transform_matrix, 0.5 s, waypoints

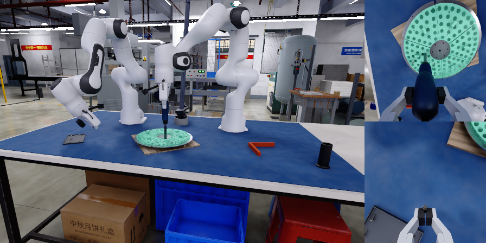R 470 -363 78, -48 29 -83, 52 85 -1, 2. L 442 18 208, 0 1 -100, -97 -25 0, 36. Camera 1406 326 380, -95 -21 -24, -22 97 1
right matrix: -0.704 0.523 -0.480 0.470 0.438 0.853 0.286 -0.363 0.559 -0.009 -0.829 0.078; gripper: 0.002
left matrix: 0.248 -0.969 -0.001 0.442 -0.969 -0.248 0.010 0.018 -0.010 -0.001 -1.000 0.208; gripper: 0.036

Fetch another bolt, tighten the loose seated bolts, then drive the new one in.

right matrix: -0.450 0.690 -0.567 0.484 0.432 0.724 0.538 -0.308 0.781 -0.003 -0.624 0.087; gripper: 0.000
left matrix: 0.249 -0.968 0.000 0.441 -0.968 -0.249 0.009 0.018 -0.009 -0.002 -1.000 0.205; gripper: 0.027
